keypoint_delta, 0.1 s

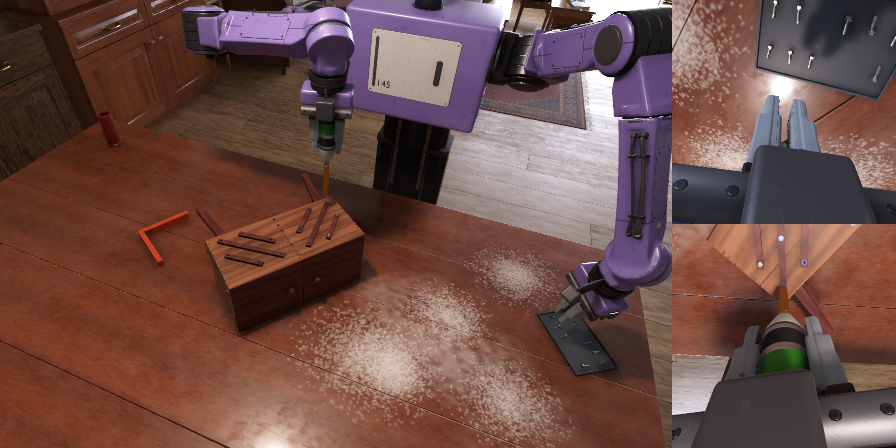R -5 468 726, 0 100 0, -99 0 12, 37. L 484 700 491, -10 98 18, 18 19 -97, 10. Base. Camera 785, 2 69 73, 100 -3 0

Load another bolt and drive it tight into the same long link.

R500499500491499501510499499 L533521485544500482538506482 B500500500
